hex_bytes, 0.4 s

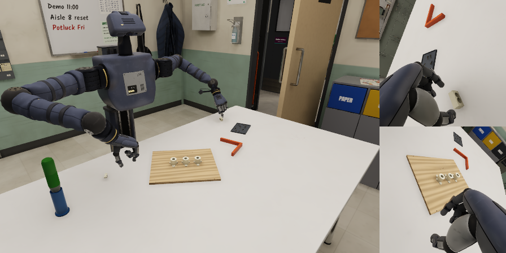R -241 481 757, 0 100 0, 72 0 70, 25, tips 15 19 124, 15 74 125, 7 44 74, -10 40 66, -21 39 60. L 216 575 1508, 25 97 5, -19 0 98, 31, tips 15 -15 124, 15 -79 125, 7 -43 74, -10 -40 66, -22 -39 60. Camera 624, 0 41 91, 100 0 0

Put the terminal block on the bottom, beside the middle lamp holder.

800800800800800800BDA80080080080080080080080080080080080080080080081F8029588007DC811AD8800800800800800800800800800800800800800800800
